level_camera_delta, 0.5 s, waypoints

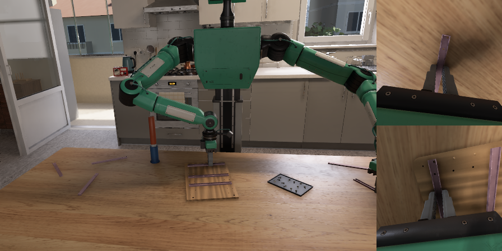R 81 583 1178, 0 100 0, 4 0 -100, 13. L 703 592 913, 0 100 1, -94 0 -34, 13. Base. Camera 606, -1 32 95, 100 4 0

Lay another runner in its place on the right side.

R500502500500500500498 L500501501499499499498
